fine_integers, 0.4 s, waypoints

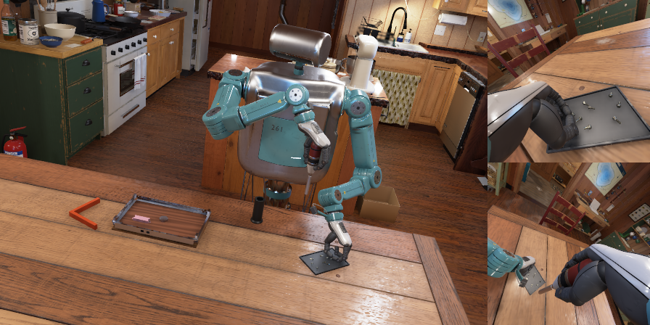R 431 97 347, -1 -3 -100, 59 81 -3, 25, tips 15 24 124, 24 65 125, 7 64 125. L 443 231 -2, 28 -19 -94, -57 -82 0, 0, tips 18 -38 106, 19 -53 107, 6 -43 74. Base. Camera 1667 0 911, -89 -9 -44, -16 98 12
43103,9672,34682,-9651,-29839,497,2508,1529,2448,12448,2381,6482,12509,661,6430,12541,44269,23091,-165,28605,-8873,5014,0,1808,-3844,10581,1897,-5335,10736,608,-4328,7389,0,0,0

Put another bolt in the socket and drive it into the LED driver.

43118,9691,34776,-9652,-29838,502,1008,1890,5851,11146,2173,4909,12004,583,4935,11853,44231,23086,-425,28602,-8865,4980,0,1748,-3975,10627,1898,-5145,10749,585,-4346,7345,-6,-11,0
